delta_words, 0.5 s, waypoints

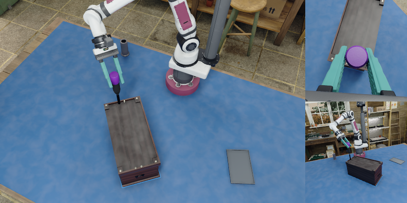R -138 773 617, 27 78 -57, -90 -1 -43, 35. Camera 1068, 0 82 57, 100 0 0

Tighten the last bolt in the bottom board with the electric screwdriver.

R right 4 up 25 away 2 tipaway 0 close 10
